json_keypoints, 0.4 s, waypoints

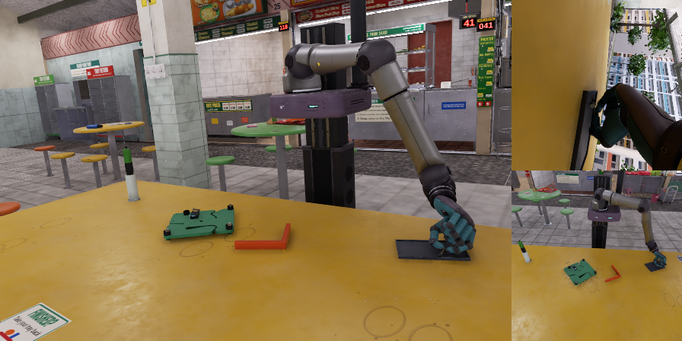R 391 531 12, 78 -22 -58, 33 94 9, 0, tips 18 35 106, 19 56 108, 7 44 70, -10 41 63, -21 39 57. Base. Camera 1289 724 421, -77 -60 -22, -60 80 -8
{"arm": {"points": [296.8, 557.9, 81.7, 387.6, 521.5, 11.4, 394.3, 540.4, 13.2], "thumb": [17.5, 34.6, 106.4], "index": [18.6, 55.8, 107.8], "middle": [6.6, 43.6, 70.4], "ring": [-9.6, 41.1, 63.0], "little": [-21.3, 39.2, 57.0]}, "base": [0.0, 0.0, 0.000]}

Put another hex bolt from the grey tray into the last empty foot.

{"arm": {"points": [296.8, 557.6, 83.7, 387.6, 521.3, 13.5, 394.3, 540.1, 15.2], "thumb": [17.9, 36.0, 105.9], "index": [18.8, 54.2, 106.9], "middle": [6.5, 43.6, 70.3], "ring": [-9.6, 41.1, 62.9], "little": [-21.1, 39.2, 57.4]}, "base": [0.0, -0.1, 0.000]}
